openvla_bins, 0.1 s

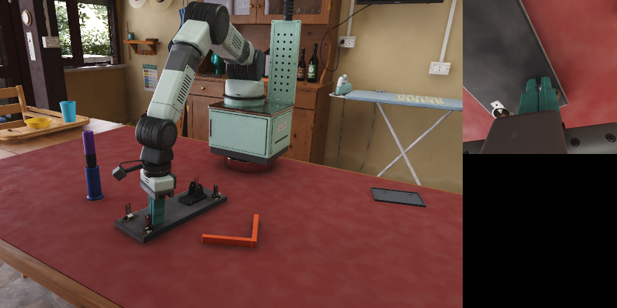R -190 163 861, -7 95 30, 57 28 -77, 6. Camera 1240, 2 -94 -33

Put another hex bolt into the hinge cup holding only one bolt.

128 129 128 127 125 131 0
